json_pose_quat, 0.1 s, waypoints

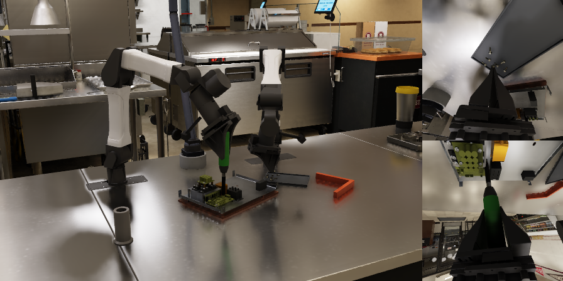R 376 -49 913, 48 38 -79, -62 78 0, 30. L 255 189 795, -13 -15 -98, 96 -25 -9, 1. Camera 1538 -589 1307, -89 38 -26, 40 92 -2
{"right": {"position": [0.376, -0.049, 0.913], "rotation": [0.307, -0.311, 0.893, 0.106], "gripper": 0.030}, "left": {"position": [0.255, 0.189, 0.795], "rotation": [0.017, 0.785, 0.612, -0.098], "gripper": 0.001}}

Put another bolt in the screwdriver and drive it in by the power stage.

{"right": {"position": [0.375, -0.049, 0.913], "rotation": [0.307, -0.310, 0.894, 0.105], "gripper": 0.020}, "left": {"position": [0.235, 0.189, 0.794], "rotation": [0.006, 0.704, 0.695, -0.147], "gripper": 0.000}}
